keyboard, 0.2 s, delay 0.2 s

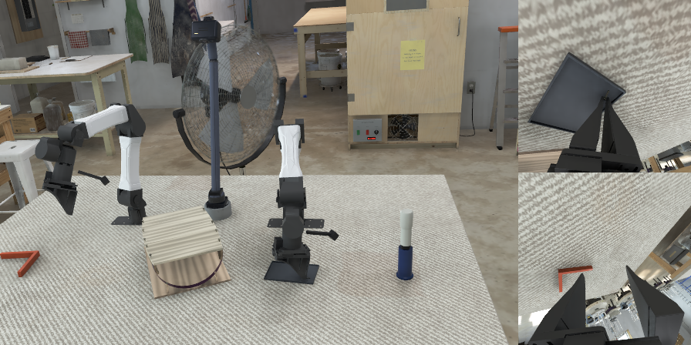R -654 666 1452, -22 85 -47, 43 -35 -83, 69. L 64 835 1260, -13 97 -18, 21 -15 -97, 6. Camera 852, -3 37 93, 100 8 0

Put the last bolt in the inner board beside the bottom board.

L> r6 w1 i1 e1 x3
